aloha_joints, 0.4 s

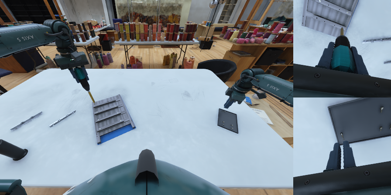R joints 78 59 -83 63 -94 83 124, 524 -488 56, 1 0 -100, -86 51 -1, 7. L joints 113 45 -109 70 -74 93 -122, 551 331 226, 0 0 -100, -57 82 0, 33. Torso joints 316. Base. Head 0 42. Camera 113 0 491, 74 0 -67, 0 -100 0
[1.964, 0.777, -1.903, 1.229, -1.291, 1.621, -2.127, 0.30, 1.355, 1.036, -1.446, 1.098, -1.642, 1.454, 2.165, 0.07, 0.316, 0.000, 0.000, 0.000, 0.001, 0.732]

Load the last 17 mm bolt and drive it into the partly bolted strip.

[1.960, 0.783, -1.903, 1.239, -1.294, 1.614, -2.122, 0.00, 1.355, 1.036, -1.446, 1.098, -1.641, 1.454, 2.162, 0.08, 0.316, 0.000, 0.000, 0.000, 0.002, 0.732]
